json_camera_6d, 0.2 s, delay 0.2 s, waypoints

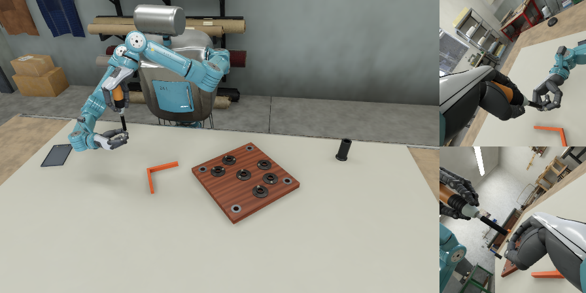R -344 -53 1028, 89 -40 20, 41 57 -72, 0, tips 19 40 106, 19 54 107, 6 45 64. L -348 -137 935, 4 84 55, 66 -43 61, 20, tips 15 -22 124, 24 -60 126, 6 -55 126. Base. Camera 1550, -3 -78 -63
{"right": {"position": [-0.344, -0.053, 1.028], "rotation": [-0.177, -0.721, -0.670, 0.410, 0.565, -0.716], "gripper": 0.000, "thumb": [0.019, 0.040, 0.106], "index": [0.019, 0.054, 0.107], "middle": [0.006, 0.045, 0.064]}, "left": {"position": [-0.348, -0.137, 0.935], "rotation": [-0.750, -0.336, 0.570, 0.661, -0.431, 0.614], "gripper": 0.020, "thumb": [0.015, -0.022, 0.124], "index": [0.024, -0.060, 0.126], "middle": [0.006, -0.055, 0.126]}, "base": [0.000, 0.000, 0.000]}

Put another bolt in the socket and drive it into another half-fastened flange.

{"right": {"position": [-0.344, -0.054, 1.028], "rotation": [-0.175, -0.720, -0.672, 0.410, 0.567, -0.715], "gripper": 0.000, "thumb": [0.019, 0.043, 0.104], "index": [0.020, 0.052, 0.106], "middle": [0.006, 0.045, 0.064]}, "left": {"position": [-0.348, -0.138, 0.937], "rotation": [-0.743, -0.341, 0.576, 0.668, -0.435, 0.604], "gripper": 0.004, "thumb": [0.016, -0.035, 0.122], "index": [0.022, -0.050, 0.123], "middle": [0.006, -0.054, 0.125]}, "base": [0.000, 0.000, 0.000]}
